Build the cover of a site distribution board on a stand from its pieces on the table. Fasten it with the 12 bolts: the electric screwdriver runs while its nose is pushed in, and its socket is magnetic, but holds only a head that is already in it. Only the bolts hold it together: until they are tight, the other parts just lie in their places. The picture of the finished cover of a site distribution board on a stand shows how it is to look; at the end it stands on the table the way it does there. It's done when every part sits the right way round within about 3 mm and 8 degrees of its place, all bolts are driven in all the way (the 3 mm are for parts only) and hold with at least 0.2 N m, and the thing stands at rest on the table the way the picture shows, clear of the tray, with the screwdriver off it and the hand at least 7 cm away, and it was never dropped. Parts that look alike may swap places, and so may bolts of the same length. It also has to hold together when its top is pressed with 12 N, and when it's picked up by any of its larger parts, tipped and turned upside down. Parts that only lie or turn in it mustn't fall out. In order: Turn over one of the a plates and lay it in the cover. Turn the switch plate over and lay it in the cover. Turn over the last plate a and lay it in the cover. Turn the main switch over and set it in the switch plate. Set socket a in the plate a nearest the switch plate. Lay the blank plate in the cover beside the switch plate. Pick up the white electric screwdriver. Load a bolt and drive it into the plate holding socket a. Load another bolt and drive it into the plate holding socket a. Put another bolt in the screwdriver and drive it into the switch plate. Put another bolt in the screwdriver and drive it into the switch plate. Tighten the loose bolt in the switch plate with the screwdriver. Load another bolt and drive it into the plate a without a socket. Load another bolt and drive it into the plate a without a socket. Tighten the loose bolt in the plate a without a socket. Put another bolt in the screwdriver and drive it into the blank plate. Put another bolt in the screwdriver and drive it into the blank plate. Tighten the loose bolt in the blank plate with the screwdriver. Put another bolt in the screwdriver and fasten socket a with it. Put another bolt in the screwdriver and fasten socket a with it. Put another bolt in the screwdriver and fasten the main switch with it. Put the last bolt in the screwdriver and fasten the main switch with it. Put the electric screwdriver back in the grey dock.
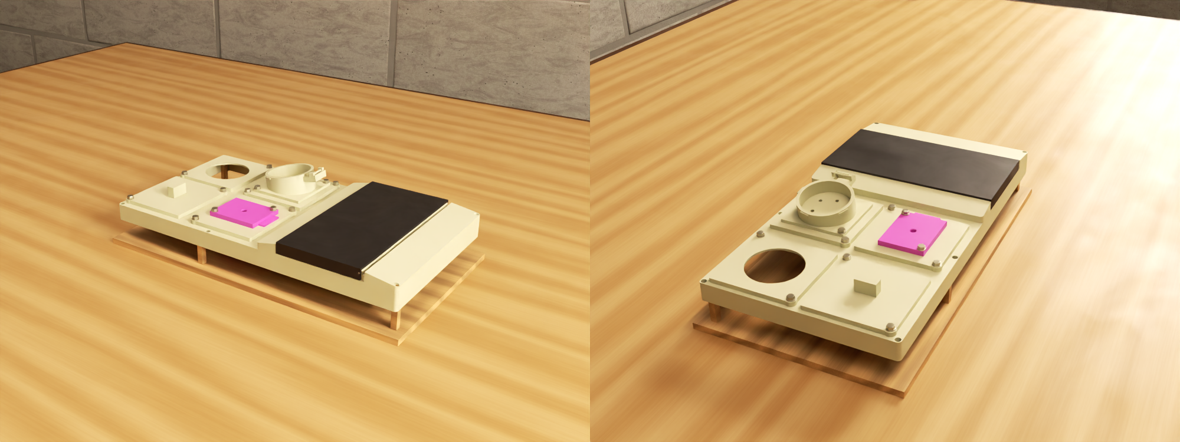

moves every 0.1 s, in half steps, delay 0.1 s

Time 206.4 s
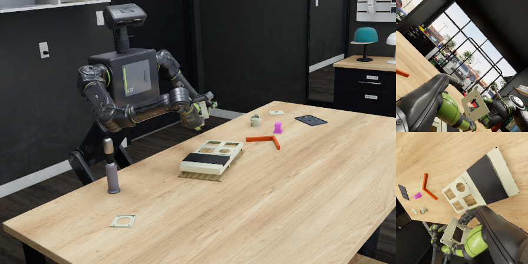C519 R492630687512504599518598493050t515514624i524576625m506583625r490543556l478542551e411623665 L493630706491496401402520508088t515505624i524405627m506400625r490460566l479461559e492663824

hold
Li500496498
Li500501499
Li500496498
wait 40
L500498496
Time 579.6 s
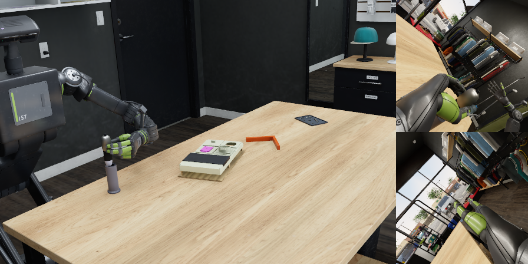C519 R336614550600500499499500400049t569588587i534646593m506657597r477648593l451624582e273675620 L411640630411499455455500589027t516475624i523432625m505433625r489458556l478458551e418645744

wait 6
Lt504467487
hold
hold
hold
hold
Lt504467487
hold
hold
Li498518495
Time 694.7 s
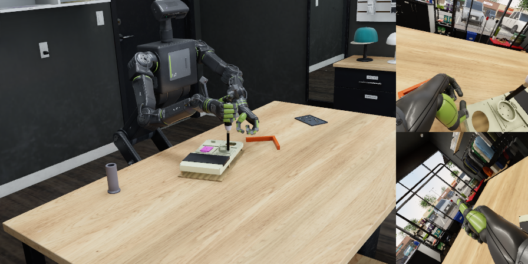C519 R536623674598500481481500402000t566595580i521541577m505537574r489536573l471545576e435651747 L540664710464569438409487539002t518466606i519441608m507456574r490460566l479461559e534625827

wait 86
R501496502
R502496499
R503496498
R504496500
R503498501
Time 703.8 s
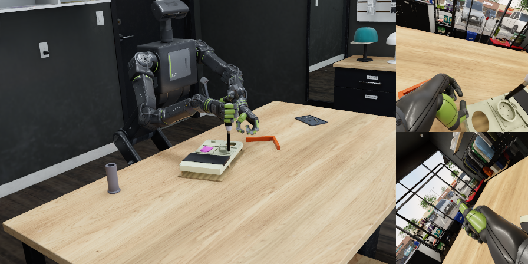C519 R537623673598500481481500402000t566595580i521541577m505537574r489536573l471545576e436651746 L540664710464569438409487539002t518466606i519441608m507456574r490460566l479461559e534625827

R502498499
R502496496
hold
R502496499
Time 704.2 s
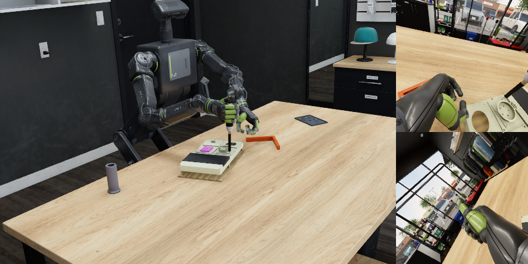C519 R537623672598500481481500402000t566595580i521541577m505537574r489536573l471545576e437650746 L540664710464569438409487539002t518466606i519441608m507456574r490460566l479461559e534625827

hold
R501498502
hold
R500498504
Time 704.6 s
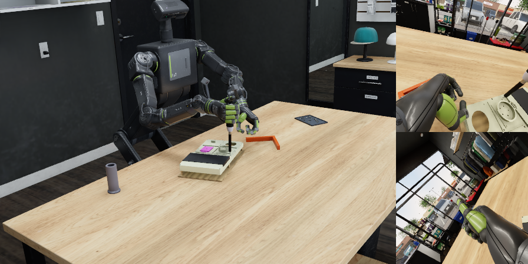C519 R538624672598500481481500402000t566595580i521541577m505537574r489536573l471545576e437650746 L540664710464569438409487539002t518466606i519441608m507456574r490460566l479461559e534625827

R500498504
hold
hold
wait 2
R499496503
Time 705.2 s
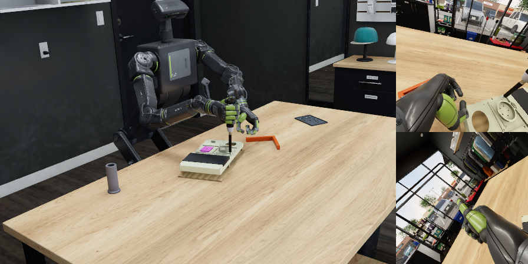C519 R538624672598500481481500402000t566595580i521541577m505537574r489536573l471545576e437650746 L540664710464569438409487539002t518466606i519441608m507456574r490460566l479461559e534625827

R499498503
hold
Rl500499498
hold
hold
hold
hold
hold
hold
hold
hold
R498498504
hold
hold
hold
R499498503
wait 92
R499496503
R499494503
R498492504
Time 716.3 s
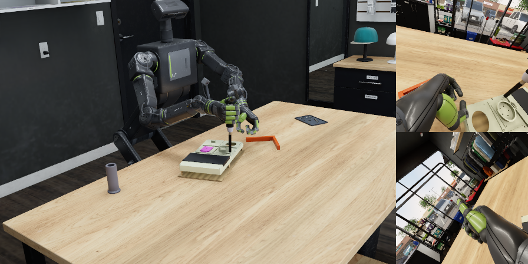C519 R538624672598500481481500402000t566595580i521541577m505537574r489536573l471545576e437650746 L540664710464569438409487539002t518466606i519441608m507456574r490460566l479461559e534625827

hold
hold
R500494504r500500496
hold
hold
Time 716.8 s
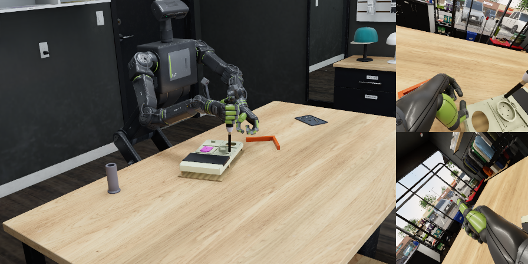C519 R538624672598500481481500402000t566595580i521540577m505536574r489536573l471545576e437650746 L539664710464569438409487539002t518466606i519441608m507456574r490460566l479461559e534625827

R499496503
hold
R501496502m500502494
hold
R499498503
Ri500500495
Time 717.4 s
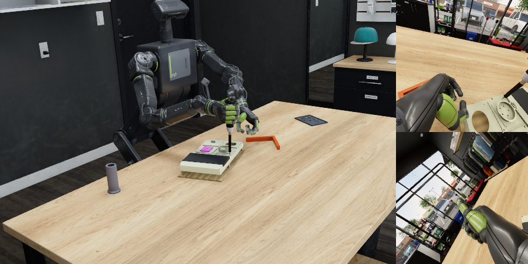C519 R538624672598500481481500402000t566595580i521540577m505536574r489535573l471545576e437650746 L540664710464569438409487539002t518466606i519441608m507456574r490460566l479461559e534625827

hold
hold
hold
Rm500502494
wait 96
R499498503
Re498498497
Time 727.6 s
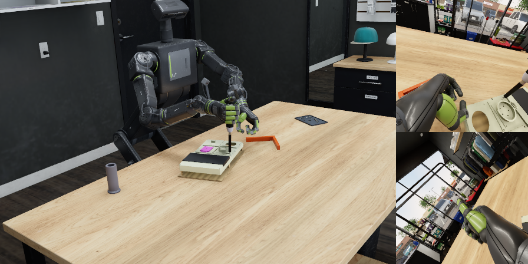C519 R538624671598500481481500402000t566595580i521540576m505536574r489535573l471545576e437650746 L539664710464569438409487539002t518466606i519441608m507456574r490460566l479461559e534625827

hold
hold
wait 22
R498494504
R498492504
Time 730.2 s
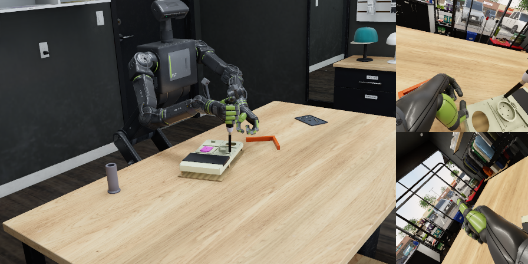C519 R538624671598501481481500402000t566595580i521540576m505536574r489535573l471545576e437650746 L540664710464569438409487539002t518466606i519441608m507456574r490460566l479461559e534625827

R499490503
hold
hold
hold
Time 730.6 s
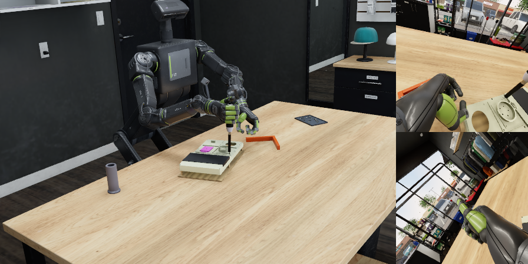C519 R538624671598500481481500402000t566595580i521540576m505536574r489535572l471545576e437650746 L539664710464569438409487539002t518466606i519441608m507456574r490460566l479461559e534625827

R499496503r500500496
hold
R500496504
R500496504i501501495
hold
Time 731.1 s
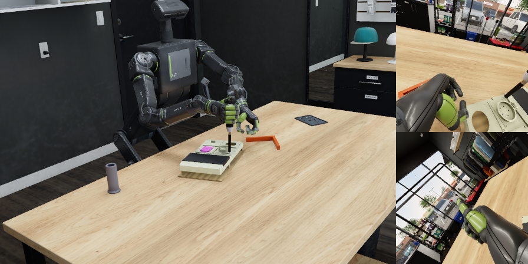C519 R538624671598500481481500402000t566595580i521540576m505536573r489535572l471545576e437650746 L540664710464569438409487539002t518466606i519441608m507456574r490460566l479461559e534625827

R501498502
hold
R502496503
R500498504
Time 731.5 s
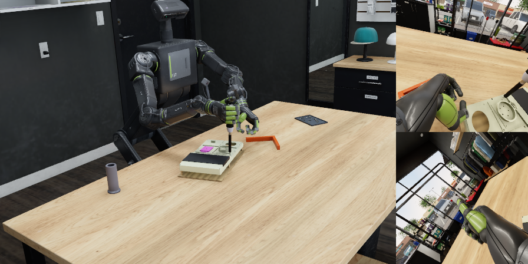C519 R538624671598500481481500402000t566595580i522540576m505536573r489535572l471545576e437650746 L540664710464569438409487539002t518466606i519441608m507456574r490460566l479461559e534625827

hold
hold
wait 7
R499498503
R499500503
